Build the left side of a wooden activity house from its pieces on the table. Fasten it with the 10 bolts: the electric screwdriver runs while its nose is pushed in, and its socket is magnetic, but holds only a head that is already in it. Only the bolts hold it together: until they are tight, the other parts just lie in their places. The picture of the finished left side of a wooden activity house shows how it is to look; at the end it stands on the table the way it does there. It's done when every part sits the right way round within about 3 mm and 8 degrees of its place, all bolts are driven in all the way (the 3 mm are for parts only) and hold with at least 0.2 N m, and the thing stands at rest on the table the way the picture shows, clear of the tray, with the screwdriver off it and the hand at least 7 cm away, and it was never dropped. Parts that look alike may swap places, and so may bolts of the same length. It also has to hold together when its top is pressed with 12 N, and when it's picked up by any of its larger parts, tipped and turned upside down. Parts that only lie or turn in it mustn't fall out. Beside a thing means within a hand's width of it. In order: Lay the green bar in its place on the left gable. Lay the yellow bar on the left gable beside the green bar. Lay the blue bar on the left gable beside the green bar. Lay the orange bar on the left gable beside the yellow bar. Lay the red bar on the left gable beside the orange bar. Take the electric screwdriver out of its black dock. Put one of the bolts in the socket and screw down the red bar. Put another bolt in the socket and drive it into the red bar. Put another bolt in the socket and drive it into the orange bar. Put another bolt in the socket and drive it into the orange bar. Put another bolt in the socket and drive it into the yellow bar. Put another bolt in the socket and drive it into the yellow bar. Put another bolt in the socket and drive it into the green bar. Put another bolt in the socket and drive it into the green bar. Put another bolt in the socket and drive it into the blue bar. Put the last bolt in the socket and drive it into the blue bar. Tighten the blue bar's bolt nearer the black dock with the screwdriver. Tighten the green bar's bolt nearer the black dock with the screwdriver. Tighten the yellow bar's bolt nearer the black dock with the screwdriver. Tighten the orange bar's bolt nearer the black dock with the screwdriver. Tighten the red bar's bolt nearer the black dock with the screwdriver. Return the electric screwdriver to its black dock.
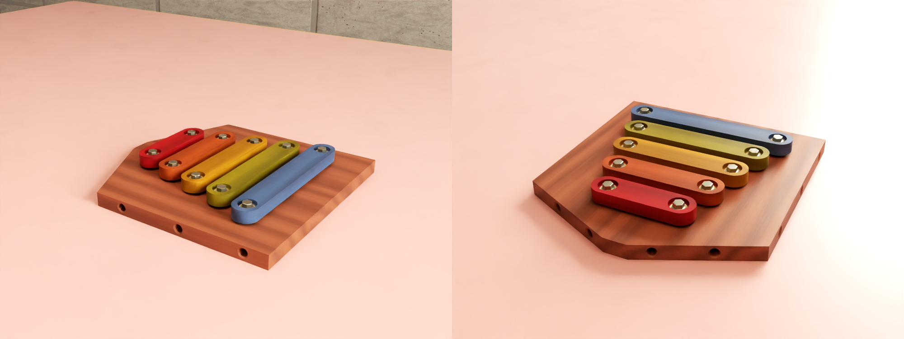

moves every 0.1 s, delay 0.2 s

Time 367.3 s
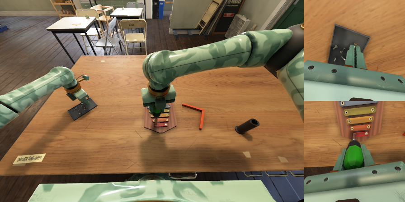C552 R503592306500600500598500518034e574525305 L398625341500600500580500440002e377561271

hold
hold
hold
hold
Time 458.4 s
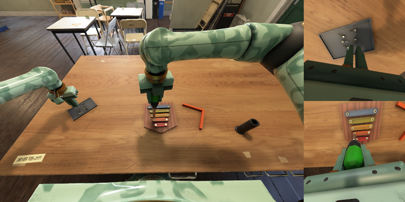C552 R500584313500600501598500518034e572524305 L384623334500600500404500471007e370549266

R500508499 L500513499
R500505500 L500509500
R500503500 L500507500
L500506499
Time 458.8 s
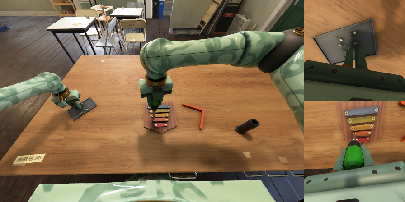C552 R500589313500600501598500518034e572527305 L384630334500600500404500471007e371551267

R500499500 L500504499
hold
R499499499 L500501500
R499499498
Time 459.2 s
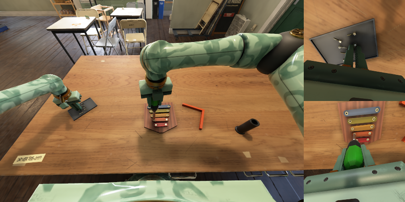C552 R500590313500600501598500518034e572528305 L384632334500600500404500471007e371553267

R500498498
R501498499
R502499500
hold
